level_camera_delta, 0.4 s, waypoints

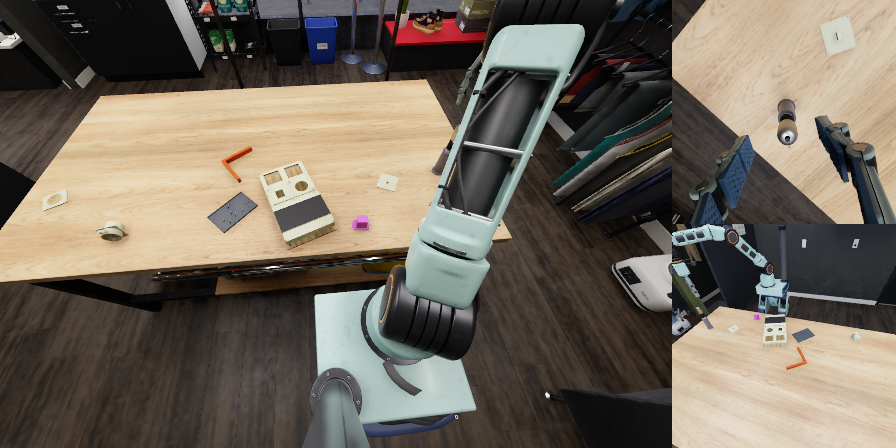R 386 359 599, 0 100 -1, -91 0 41, 70. Base. Camera 1428, 0 87 50, 100 0 0

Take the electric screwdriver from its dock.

R516565537500500500500 B500500500
